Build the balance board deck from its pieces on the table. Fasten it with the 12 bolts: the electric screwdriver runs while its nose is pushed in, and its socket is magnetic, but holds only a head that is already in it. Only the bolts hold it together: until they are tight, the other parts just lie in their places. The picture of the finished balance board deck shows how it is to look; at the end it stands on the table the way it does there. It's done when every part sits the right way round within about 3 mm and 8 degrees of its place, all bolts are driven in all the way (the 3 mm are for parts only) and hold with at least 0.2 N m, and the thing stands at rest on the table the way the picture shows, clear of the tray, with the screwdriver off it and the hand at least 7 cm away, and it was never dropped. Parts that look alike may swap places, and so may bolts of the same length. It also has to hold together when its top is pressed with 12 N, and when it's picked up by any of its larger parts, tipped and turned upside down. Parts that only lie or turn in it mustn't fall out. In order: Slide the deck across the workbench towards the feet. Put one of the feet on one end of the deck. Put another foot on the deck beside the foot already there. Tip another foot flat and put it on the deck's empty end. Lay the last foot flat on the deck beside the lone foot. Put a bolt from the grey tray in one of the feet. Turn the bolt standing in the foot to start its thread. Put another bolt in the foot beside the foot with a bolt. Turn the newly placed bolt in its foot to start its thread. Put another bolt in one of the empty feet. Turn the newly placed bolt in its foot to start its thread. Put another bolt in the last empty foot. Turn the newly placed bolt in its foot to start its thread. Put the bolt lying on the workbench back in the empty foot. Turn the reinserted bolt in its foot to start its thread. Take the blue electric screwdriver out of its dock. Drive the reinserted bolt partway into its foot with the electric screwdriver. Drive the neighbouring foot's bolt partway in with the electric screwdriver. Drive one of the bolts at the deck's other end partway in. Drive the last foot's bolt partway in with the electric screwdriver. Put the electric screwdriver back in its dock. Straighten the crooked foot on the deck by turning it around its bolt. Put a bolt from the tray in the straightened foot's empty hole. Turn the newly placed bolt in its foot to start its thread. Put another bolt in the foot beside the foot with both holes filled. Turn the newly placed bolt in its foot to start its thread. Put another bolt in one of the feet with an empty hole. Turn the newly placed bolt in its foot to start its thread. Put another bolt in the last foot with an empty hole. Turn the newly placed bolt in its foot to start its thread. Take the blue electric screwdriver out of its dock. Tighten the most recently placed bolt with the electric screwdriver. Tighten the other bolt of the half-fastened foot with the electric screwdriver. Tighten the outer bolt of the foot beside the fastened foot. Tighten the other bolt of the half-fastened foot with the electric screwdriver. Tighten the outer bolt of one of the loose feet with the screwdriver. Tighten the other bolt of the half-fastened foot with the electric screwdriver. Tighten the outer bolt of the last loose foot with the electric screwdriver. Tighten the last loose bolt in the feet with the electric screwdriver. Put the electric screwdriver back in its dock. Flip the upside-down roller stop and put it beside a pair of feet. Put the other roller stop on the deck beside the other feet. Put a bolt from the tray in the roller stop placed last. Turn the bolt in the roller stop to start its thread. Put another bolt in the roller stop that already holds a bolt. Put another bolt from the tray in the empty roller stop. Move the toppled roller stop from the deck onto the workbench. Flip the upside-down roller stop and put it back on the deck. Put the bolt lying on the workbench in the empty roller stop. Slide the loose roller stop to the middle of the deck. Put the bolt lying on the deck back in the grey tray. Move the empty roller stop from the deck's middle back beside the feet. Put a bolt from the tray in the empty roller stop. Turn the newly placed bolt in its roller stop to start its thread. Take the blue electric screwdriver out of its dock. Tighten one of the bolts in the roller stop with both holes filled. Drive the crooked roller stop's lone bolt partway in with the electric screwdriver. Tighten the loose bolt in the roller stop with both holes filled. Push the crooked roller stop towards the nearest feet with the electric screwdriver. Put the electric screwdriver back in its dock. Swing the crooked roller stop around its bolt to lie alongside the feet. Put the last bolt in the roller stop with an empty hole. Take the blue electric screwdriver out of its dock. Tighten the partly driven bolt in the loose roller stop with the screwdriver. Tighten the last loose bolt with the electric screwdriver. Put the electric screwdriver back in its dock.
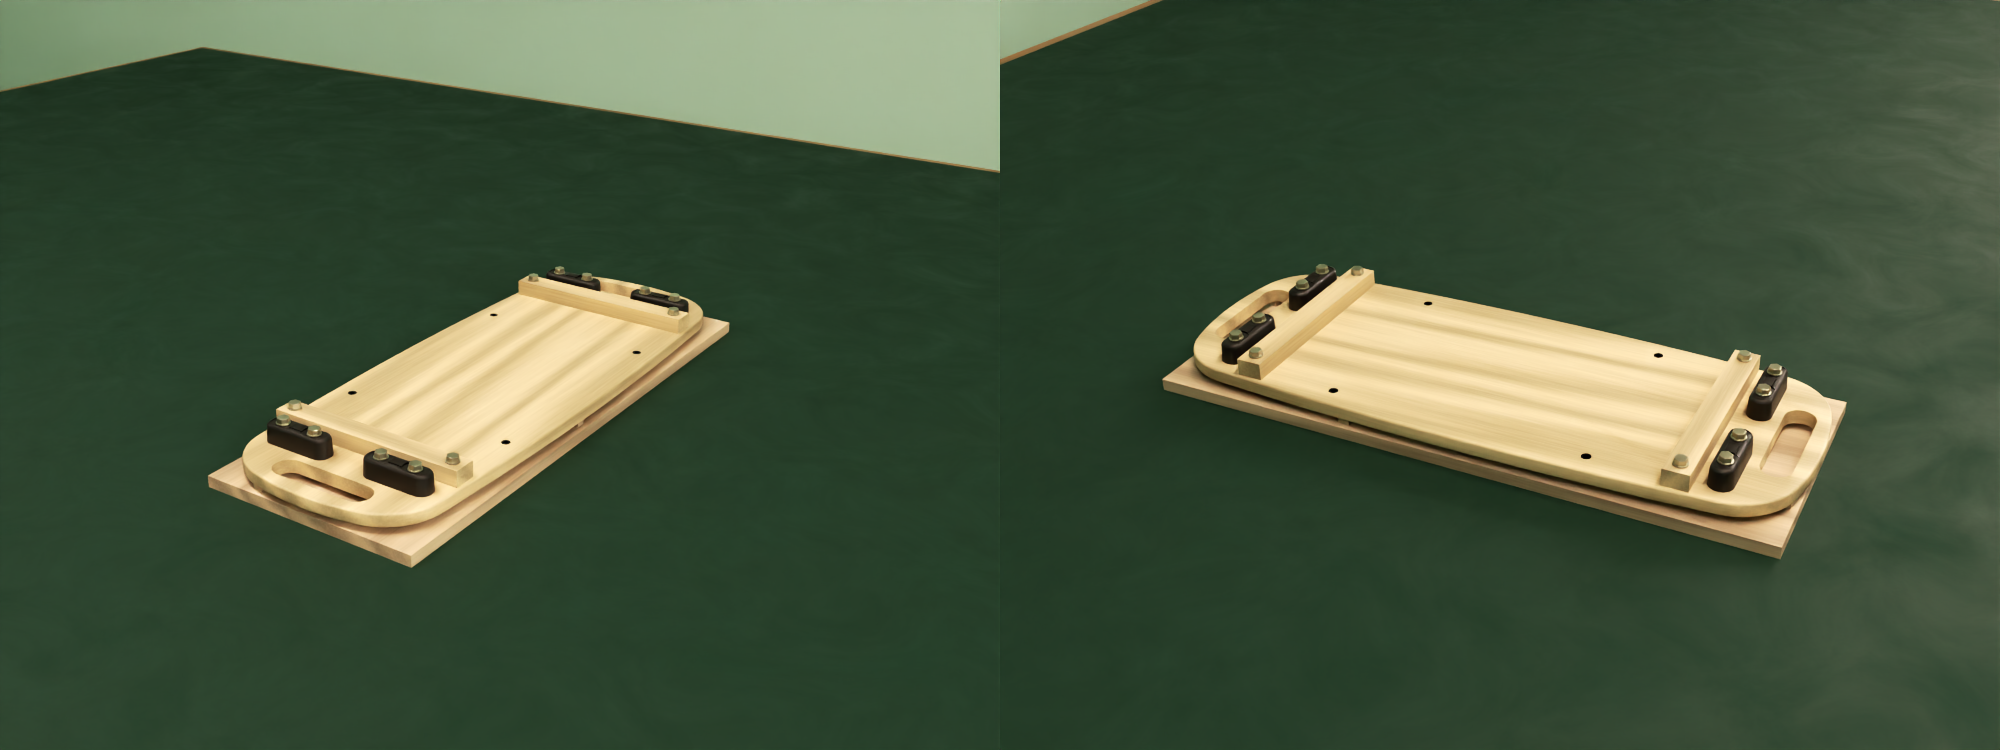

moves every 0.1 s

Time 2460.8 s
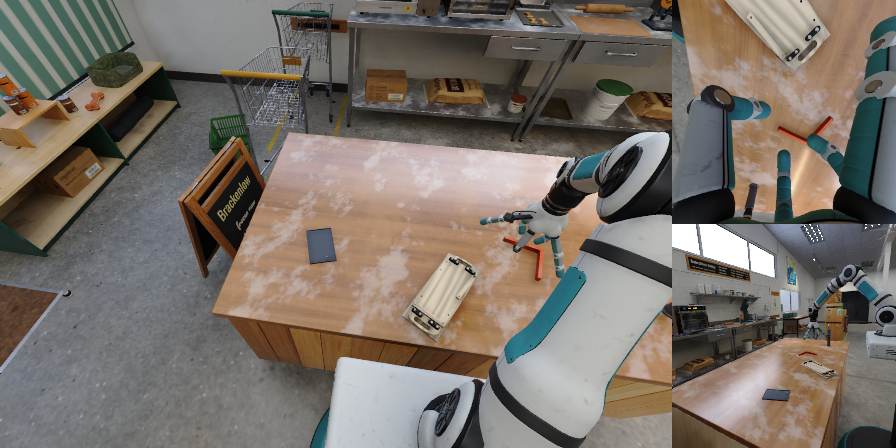C551 R634669370500600500582500557059t500462640i613463629m522530640r478531640l388463629e584549302

R517482496500545500500
R517482496500545500500
R516483496500542500500
R513484496500537500500
R509488496500528500500
